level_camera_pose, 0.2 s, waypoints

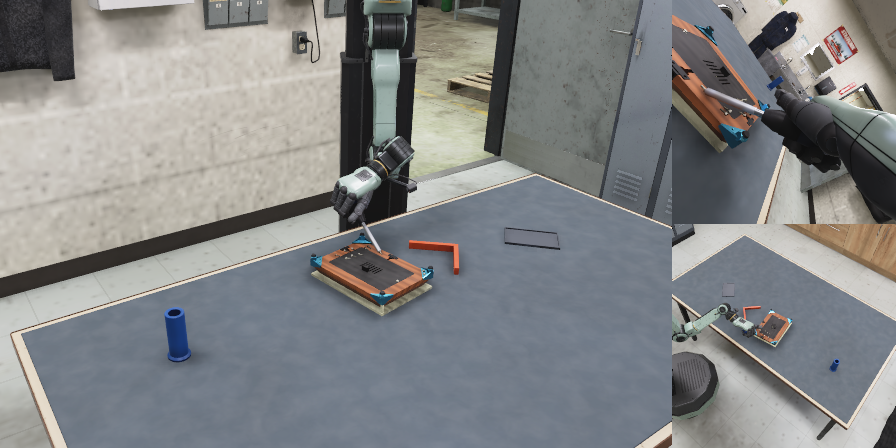R 14 762 1550, -49 87 -12, -54 -41 -74, 0, tips 79 116 94, 28 41 93, 7 36 75, -15 36 69. Base. Camera 836, 0 44 90, 100 -1 0
R504691638451587488446459426000t500500500i500500500m500500500r500500500 B500500500

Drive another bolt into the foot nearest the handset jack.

R504690638451587488446460426000t500499502i501502491m500504494r500504495
